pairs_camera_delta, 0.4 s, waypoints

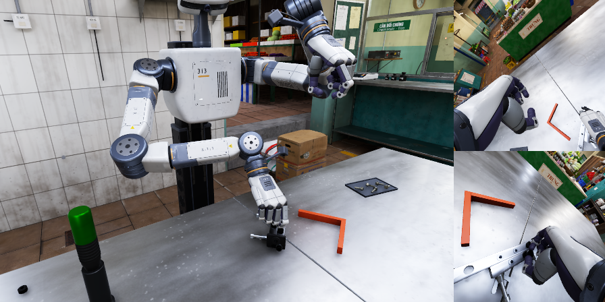R 125 199 731, 3 94 33, 41 29 -86, 4, tips 17 33 106, 18 61 107, 7 44 66, -10 42 60, -21 41 54. L 224 -116 601, 3 94 34, -51 -28 81, 14, tips 17 -26 107, 17 -68 108, 6 -43 74, -10 -40 66, -21 -39 60. Camera 474, -2 -94 -35

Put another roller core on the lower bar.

R: position x=+21 y=-1 z=+11 rotation rx=+0.7 ry=-0.4 rz=+0.3 grip=-4 thumb thumb_x=+0 thumb_y=+2 thumb_z=-1 index index_x=+0 index_y=-3 index_z=-1 middle middle_x=+0 middle_y=-1 middle_z=+1 ring ring_x=+0 ring_y=-1 ring_z=+0 little little_x=+0 little_y=+0 little_z=+0 | L: position x=+0 y=+0 z=+0 grip=-1 thumb thumb_x=+0 thumb_y=+0 thumb_z=+0 index index_x=+0 index_y=+0 index_z=+0 middle middle_x=+0 middle_y=+0 middle_z=-1 little little_x=+0 little_y=+0 little_z=-1
